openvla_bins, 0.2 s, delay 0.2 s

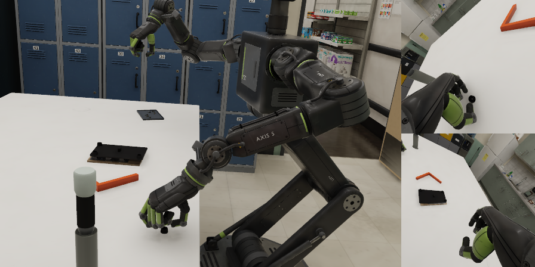R -223 -290 1505, -7 95 31, -74 16 -65, 15, tips 17 26 106, 17 68 107, 7 43 74, -10 41 66, -21 40 59. L -83 220 901, -6 95 31, 98 -1 21, 15, tips 17 -26 106, 17 -68 108, 6 -43 74, -10 -40 66, -21 -39 60. Base. Camera 507, 7 -95 -31

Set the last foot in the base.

128 128 128 128 128 128 41 128 128 128 128 128 128 128 128 128 128 128 128 128 128 128 128 131 129 128 128 128 39 128 128 128 128 128 128 128 128 128 128 128 128 128 128 128 128 128 128
